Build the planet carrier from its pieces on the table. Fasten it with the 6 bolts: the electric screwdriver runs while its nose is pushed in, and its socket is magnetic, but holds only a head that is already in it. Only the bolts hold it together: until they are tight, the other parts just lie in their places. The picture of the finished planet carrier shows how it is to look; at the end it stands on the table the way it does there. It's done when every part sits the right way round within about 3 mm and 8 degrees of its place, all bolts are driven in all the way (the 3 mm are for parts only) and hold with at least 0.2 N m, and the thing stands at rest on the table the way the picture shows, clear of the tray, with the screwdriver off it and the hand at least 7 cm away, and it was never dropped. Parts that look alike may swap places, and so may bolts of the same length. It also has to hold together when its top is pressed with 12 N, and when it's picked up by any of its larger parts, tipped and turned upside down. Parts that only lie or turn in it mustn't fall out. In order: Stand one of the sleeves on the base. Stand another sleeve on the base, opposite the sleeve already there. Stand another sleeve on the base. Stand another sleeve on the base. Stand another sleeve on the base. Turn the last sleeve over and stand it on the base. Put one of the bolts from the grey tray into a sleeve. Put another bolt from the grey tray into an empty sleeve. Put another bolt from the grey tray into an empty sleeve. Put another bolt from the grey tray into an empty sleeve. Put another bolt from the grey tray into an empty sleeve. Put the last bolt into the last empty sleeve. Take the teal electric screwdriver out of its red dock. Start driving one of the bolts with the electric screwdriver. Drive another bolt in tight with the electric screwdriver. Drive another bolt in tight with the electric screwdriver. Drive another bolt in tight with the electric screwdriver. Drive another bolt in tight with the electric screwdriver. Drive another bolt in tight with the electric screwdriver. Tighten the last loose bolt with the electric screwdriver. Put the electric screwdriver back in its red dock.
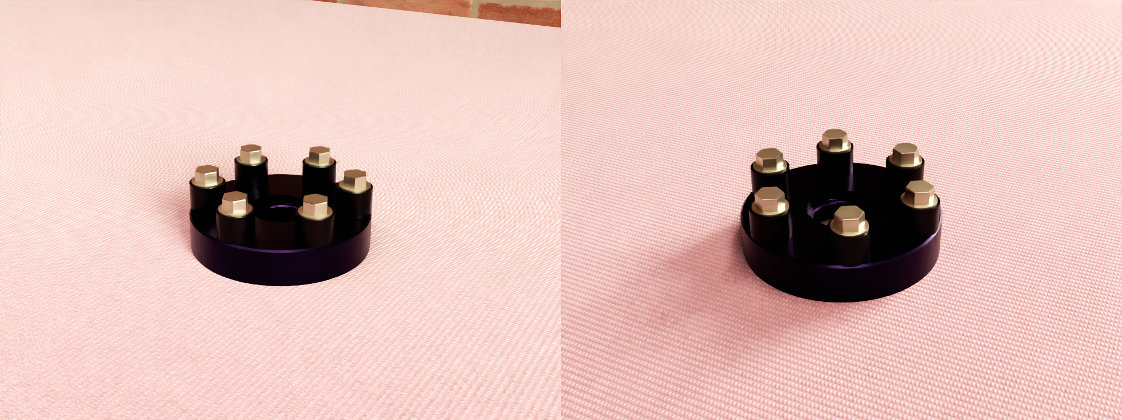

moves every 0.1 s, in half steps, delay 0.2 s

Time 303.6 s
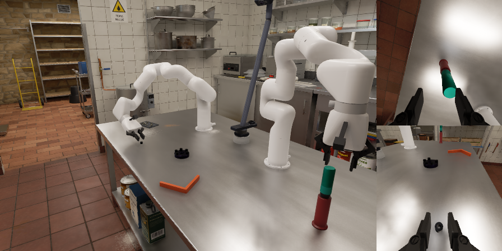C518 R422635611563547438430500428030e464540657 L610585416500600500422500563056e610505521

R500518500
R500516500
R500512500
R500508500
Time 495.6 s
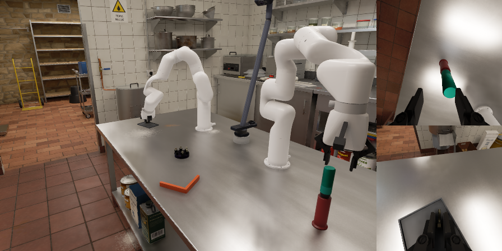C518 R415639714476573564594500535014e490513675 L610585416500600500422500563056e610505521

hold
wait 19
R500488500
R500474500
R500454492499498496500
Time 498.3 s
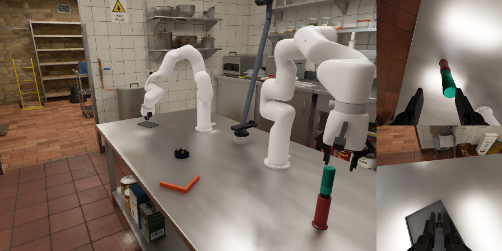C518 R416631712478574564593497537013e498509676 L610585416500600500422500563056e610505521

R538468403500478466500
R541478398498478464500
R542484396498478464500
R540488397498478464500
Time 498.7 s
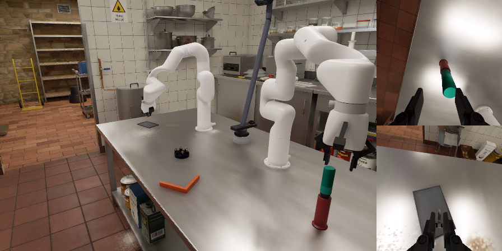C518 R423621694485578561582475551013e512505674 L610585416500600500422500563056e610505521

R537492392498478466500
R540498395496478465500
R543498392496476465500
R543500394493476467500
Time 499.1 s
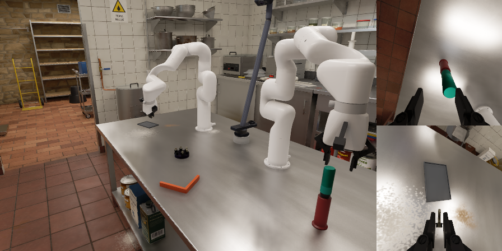C518 R431618675494581559567460562013e513505672 L610585416500600500422500563056e610505521

R543502392493476467500
R542504396493476467500
R541502391493476467500
R538500395491476466500
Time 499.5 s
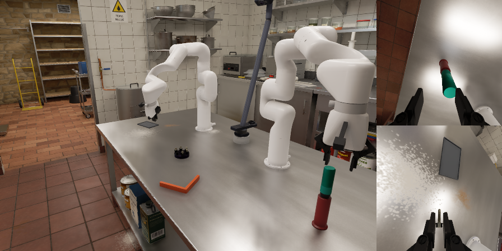C518 R440618654503583556545449574013e511506668 L610585416500600500422500563056e610505521

R537500392491476468500
R536502396489476467500
R540502397488476469500e461520469
R536500402488476469500
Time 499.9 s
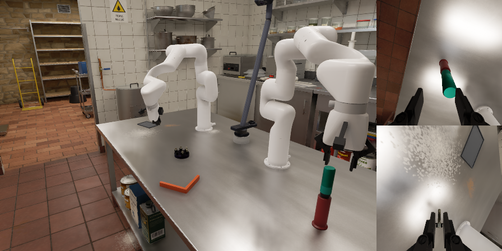C518 R449618629514584552515446583013e503509660 L610585416500600500422500563056e610505521

R536500396488476469500
R535502398488476471500
R537504398486476471500
R538504401484476470500
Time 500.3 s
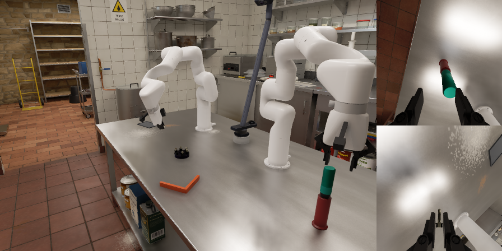C518 R456618611522584549491452587013e497512654 L610585416500600500422500563056e610505521

R537506407486478471500
R538506403483476472500
R541506400483476472500
R540508401483478474500
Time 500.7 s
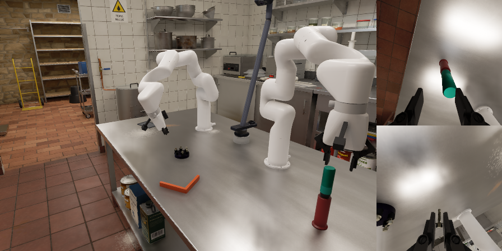C518 R464619590532583545467465588013e490520646 L610585416500600500422500563056e610505521

R543512400481478471500
R538516409481478473500
R531518419480478475500
R525526439485484481500
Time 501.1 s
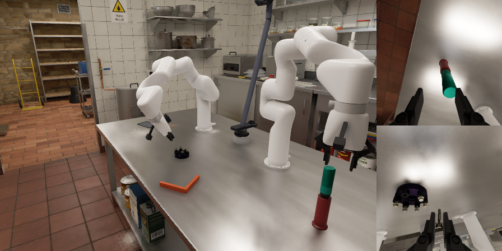C518 R473621569541581541447484583013e484531635 L610585416500600500422500563056e610505521

R515534463491490489500
R507536483
R502530494e490516497
R499516498
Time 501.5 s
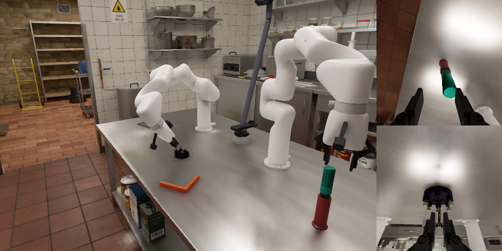C518 R478626556547579539436501577013e482542627 L610585416500600500422500563056e610505521

hold
hold
R500500500
hold
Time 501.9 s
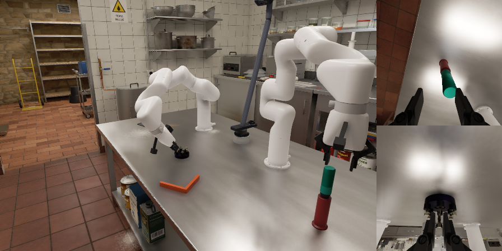C518 R479630556547579538436501577013e481545626 L611585416500600500422500563056e610505521

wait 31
R500502500
R500504500
R499506502
R499506502
R499504502
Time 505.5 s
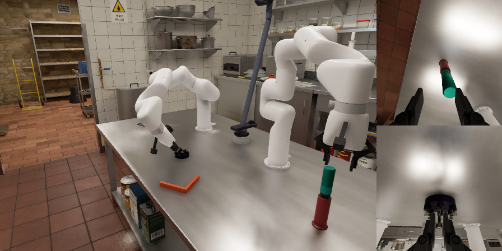C518 R479630556547579538436501577013e481545626 L610585416500600500422500563056e610505521

R499504502
R499504502
R499506502
hold
hold
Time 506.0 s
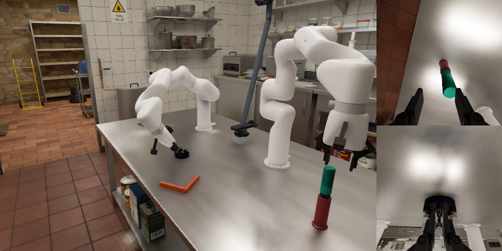C518 R479631556548579538436501577013e480545626 L610585416500600500422500563056e610505521

hold
hold
hold
Re512492493
hold
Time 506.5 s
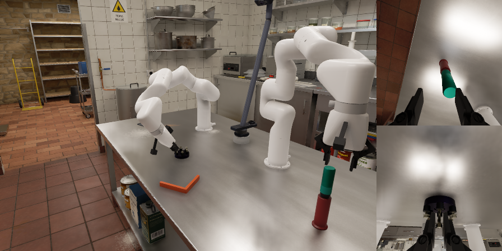C518 R479631556548579538436501577013e480545626 L610585416500600500422500563056e610505521

hold
hold
hold
R501504502
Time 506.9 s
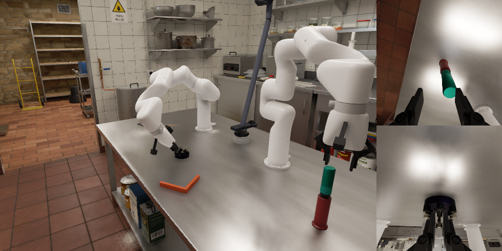C518 R479631556548579538436502577013e482544625 L610585416500600500422500563056e610505521

hold
R504502501
hold
R501502502
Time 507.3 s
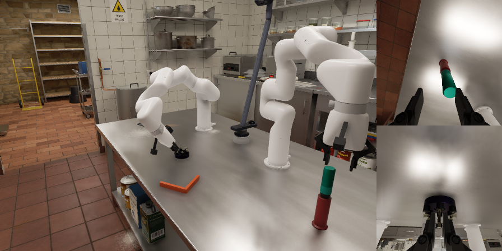C518 R479631556547579538436501577013e482544625 L610585416500600500422500563056e610505521

R499502502
R498502499
hold
R497502497
hold
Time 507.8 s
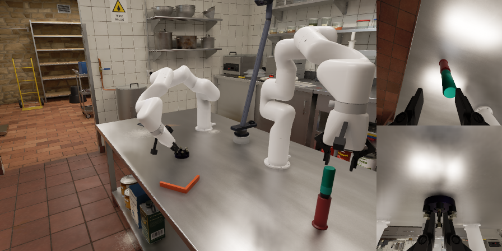C518 R478631556548579538436501577013e482544625 L610585416500600500422500563056e610505521

R499500496
R501502498
R502502499
R502502499
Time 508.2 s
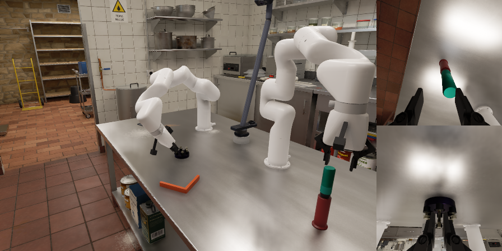C518 R478632555547579538436501577013e482545625 L610585416500600500422500563056e610505521

R502502499
R504502501
R503504503
hold
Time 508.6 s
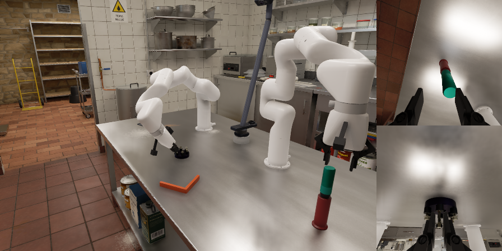C518 R479632555547579538436501577013e482545625 L610585416500600500422500563056e610505521

R499502502
R499502502
R498502499
R498502499
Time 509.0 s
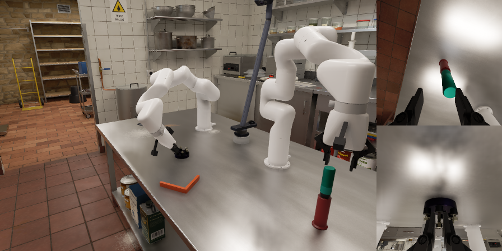C518 R479633556547579538436501577013e482545625 L610585416500600500422500563056e610505521

hold
R500502500
hold
hold
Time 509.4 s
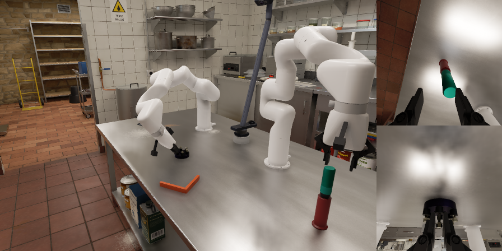C518 R479633556547579538436501577013e482545625 L610585416500600500422500563056e610505521

Re527488487
hold
hold
hold
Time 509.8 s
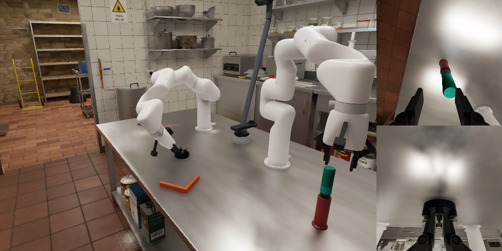C518 R479633556548579538436501577013e484544624 L611585416500600500422500563056e610505521

hold
R501502498
R498504499
R498504499
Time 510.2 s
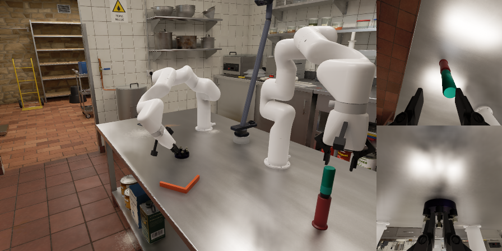C518 R479633556547579538436501577013e485544623 L610585416500600500422500563056e610505521

R500504500
R500506500
R502508501
R500510500
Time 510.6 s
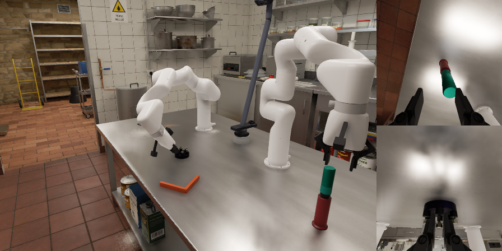C518 R479634555547579538436501577013e485544623 L610585416500600500422500563056e610505521

R501508498
hold
hold
hold
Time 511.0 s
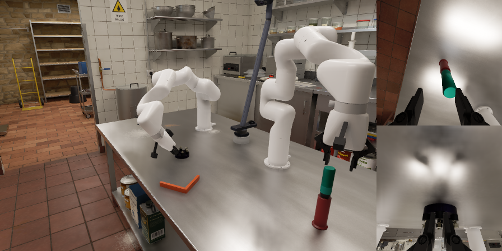C518 R479636555547579538436501577013e485545622 L610585416500600500422500563056e610505521

hold
hold
R499500502500500500514
R499500502500500500508
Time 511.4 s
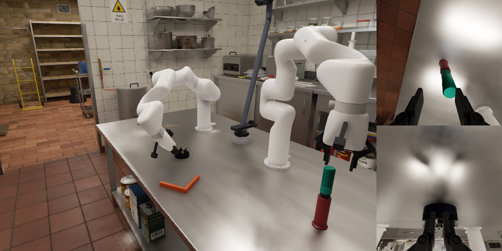C518 R479636555547579538436501577013e485545622 L610585416500600500422500563056e610505521

hold
hold
hold
hold
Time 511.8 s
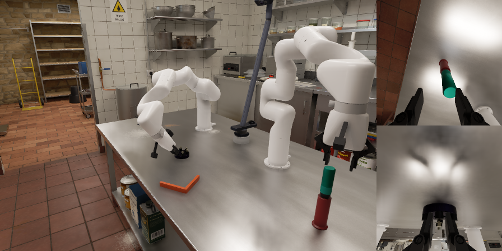C518 R479636555547579538436501577021e485545622 L610585416500600500422500563056e610505521

hold
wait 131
R500494500
R501484498
R501472498500500500504
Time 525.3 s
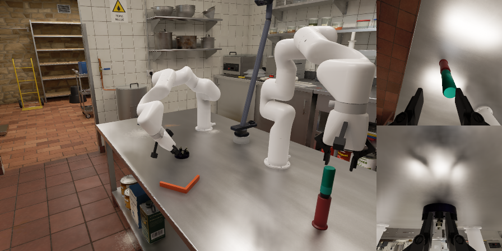C518 R479636555547579538436501577022e485545622 L610585416500600500422500563056e610505521

R502466499
R502470501499504502500
R500478506499510502500
R497486511497520503500
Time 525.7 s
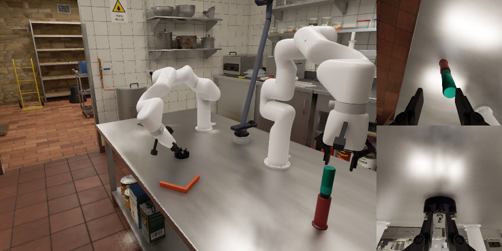C518 R479631555547579538436501577022e486543623 L610585416500600500422500563056e610505521

R495494515497528503500
R495496515496534505500
R497502518497536503500
R496502520497538503500
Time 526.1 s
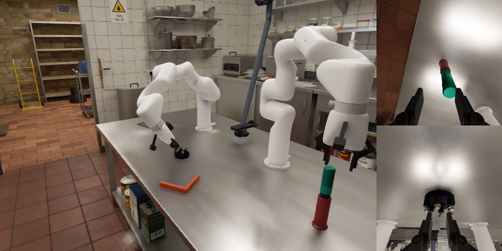C518 R478627557550581529449501586026e486534630 L611585416500600500422500563056e610505521

R493500517498538501500
R497500516498536499500
R495502517499536498500
R493502517497538495500
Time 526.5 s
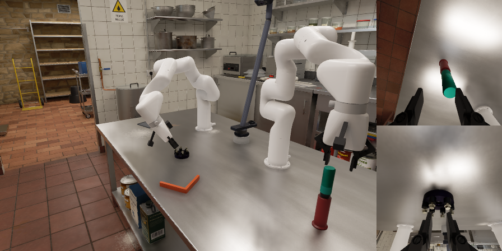C518 R478628561554583515470502595026e487528636 L610585416500600500422500563056e610505521

R495504515498536493500
R497506516500536494500
R498506514500534494500
R497510516501536490500
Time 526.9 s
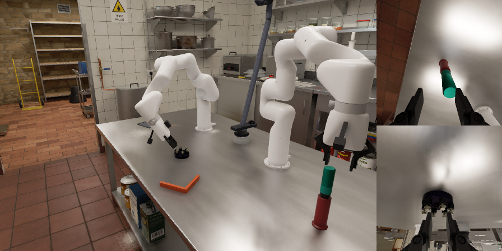C518 R477628564559581500496503600026e488523642 L610585416500600500422500563056e610505521

R497512511499536489500
R497516510500534487500
R499518504499528489500
R499518502500520492500
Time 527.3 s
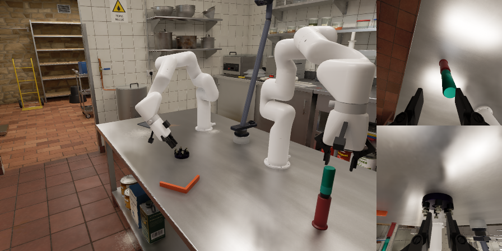C518 R476630567562577485522502598026e489520647 L610585416500600500422500563056e610505521

R503518503
R500514500
R500508500500500500500
hold
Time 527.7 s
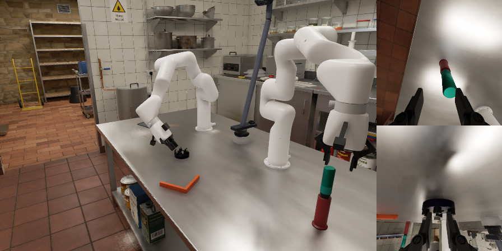C518 R476634568563573476536500593026e488520648 L610585416500600500422500563056e610505521

hold
hold
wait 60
L499498504
L495494511
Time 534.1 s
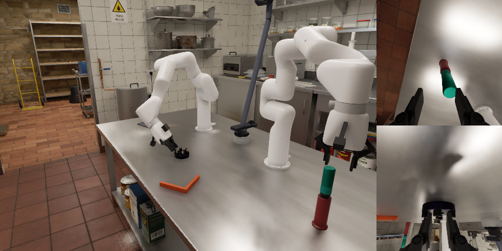C518 R476635568563573476536500593026e487521647 L610585416500600500422500563056e610505521

L490490520
L488488526e555500525
L488494526
L493508517
